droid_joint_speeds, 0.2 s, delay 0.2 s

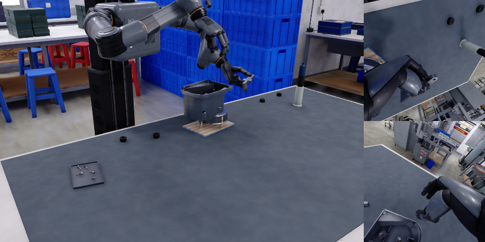R joints 68 48 -50 123 52 -99 96, 550 -24 362, 3 22 -98, 97 -25 -2, 44, tips 17 20 123, 27 80 125, 6 80 124, -13 40 65. L joints 17 78 -55 132 -4 -61 -88, 545 279 188, 99 12 1, -1 -2 100, 5, tips 17 -37 123, 25 -58 124, 6 -59 124, -14 -43 56. Torso joints 660. Base. Camera 1235 -1138 613, -56 73 -39, 79 61 0

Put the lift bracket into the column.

[0.33, -0.60, -0.52, -0.26, -0.52, -0.10, 0.84, 0.38, 0.000, 0.000, 0.000, 0.000, 0.000, 0.000, 0.000, 0.000, 0.000, 0.000, 0.000, 0.000, 0.02, 0.24, 0.01, -0.03, -0.36, 0.39, -0.21, 1.00, 0.000, 0.000, 0.000, 0.000, 0.000, 0.000, 0.000, 0.000, 0.000, 0.000, 0.000, 0.000, -0.031, 0.000, 0.000, 0.00]
